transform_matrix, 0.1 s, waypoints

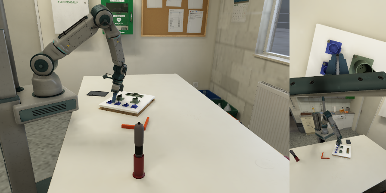R 452 -24 48, -16 15 -98, 67 74 0, 6. Base. Camera -253 -1186 569, 60 72 -34, 77 -64 2
matrix: -0.726 0.668 -0.160 0.452 0.652 0.744 0.148 -0.024 0.218 0.003 -0.976 0.048; gripper: 0.006
base: 0.000 0.000 0.000

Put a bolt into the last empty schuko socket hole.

matrix: -0.732 0.661 -0.166 0.452 0.644 0.751 0.147 -0.024 0.221 0.001 -0.975 0.046; gripper: 0.021
base: 0.000 0.000 0.001
